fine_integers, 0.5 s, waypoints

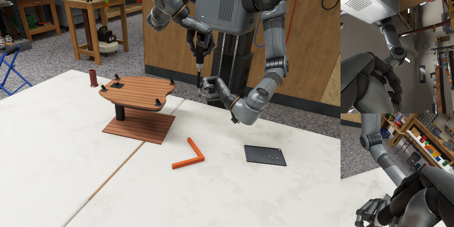R 480 161 1130, -8 9 -99, -59 80 12, 19, tips 11 28 123, 25 65 124, 6 62 124, -14 43 57. L 478 161 983, 50 -86 -9, 68 45 -58, 0, tips 18 -40 108, 24 -51 109, 6 -44 67, -13 -42 59. Base. Camera 1198 638 1406, -64 -55 -54, -66 75 2
47985,16140,113043,9727,-29362,-1717,1863,1122,2801,12285,2514,6466,12391,560,6163,12369,-1354,4270,5668,47804,16093,98338,3910,17767,-12322,0,1787,-3977,10767,2430,-5125,10916,560,-4409,6678,-1341,-4185,5903,0,0,0

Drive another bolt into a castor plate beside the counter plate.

47945,16608,113026,9712,-29327,-1757,399,1933,6377,10800,2413,4765,11720,560,4657,11617,-1334,4211,5692,47811,16093,98421,3911,17769,-12311,13,1838,-4361,10617,2433,-4660,10602,560,-4410,6669,-1331,-4189,5895,-1,0,3
